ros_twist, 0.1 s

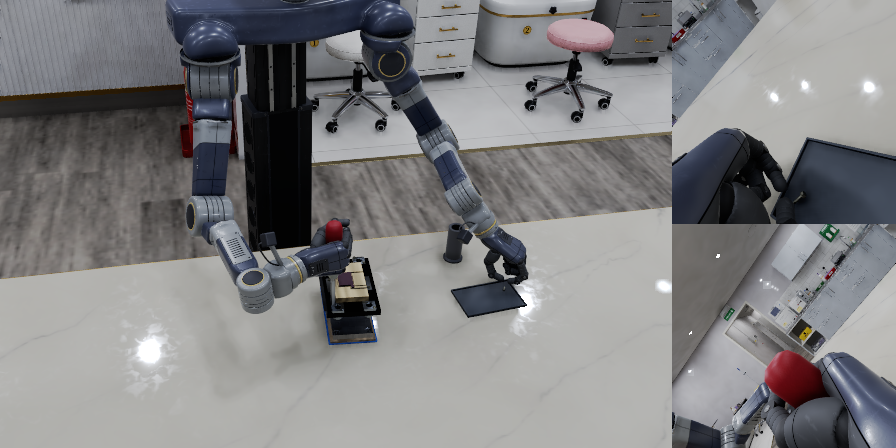R 427 -40 248, -78 62 8, 63 77 10, 0, tips 35 62 103, 20 36 71, 5 36 68, -9 32 63, -22 31 60. L 475 362 18, 5 5 -100, -68 -73 -7, 0, tips 17 -36 106, 19 -58 108, 7 -44 74, -10 -40 66, -21 -39 60. Base. Camera 1620 -558 1149, -76 32 -57, 38 93 2

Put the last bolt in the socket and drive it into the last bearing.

right_twist: {linear: {x: 0.000, y: 0.000, z: 0.000}, angular: {x: 0.00, y: 0.00, z: 0.00}}
right_gripper: {position: 0.000}
right_thumb: {thumb_x: 0.000, thumb_y: 0.000, thumb_z: 0.000}
right_index: {index_x: 0.000, index_y: 0.000, index_z: 0.000}
right_middle: {middle_x: 0.000, middle_y: 0.000, middle_z: 0.000}
right_ring: {ring_x: 0.000, ring_y: 0.000, ring_z: 0.000}
right_little: {little_x: 0.000, little_y: 0.000, little_z: 0.000}
left_twist: {linear: {x: 0.002, y: -0.002, z: -0.023}, angular: {x: -0.01, y: 0.00, z: -0.02}}
left_gripper: {position: 0.000}
left_thumb: {thumb_x: 0.000, thumb_y: 0.000, thumb_z: 0.000}
left_index: {index_x: 0.000, index_y: 0.000, index_z: 0.000}
left_middle: {middle_x: 0.000, middle_y: 0.000, middle_z: 0.000}
left_ring: {ring_x: 0.000, ring_y: 0.000, ring_z: 0.000}
left_little: {little_x: 0.000, little_y: 0.000, little_z: 0.000}
cmd_vel: {linear: {x: 0.000, y: 0.000}, angular: {z: 0.00}}
